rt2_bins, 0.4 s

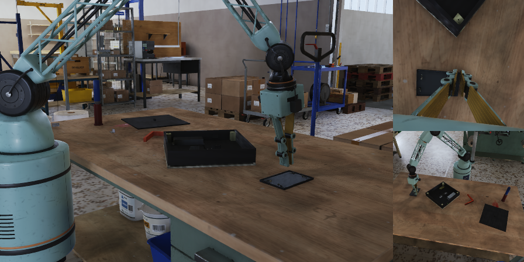R 189 -829 51, 13 -12 -99, 73 -66 17, 9. Base. Camera -1076 -732 419, 96 15 -22, 16 -99 0

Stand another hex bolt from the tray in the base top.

0 120 119 124 128 128 129 241 128 128 128
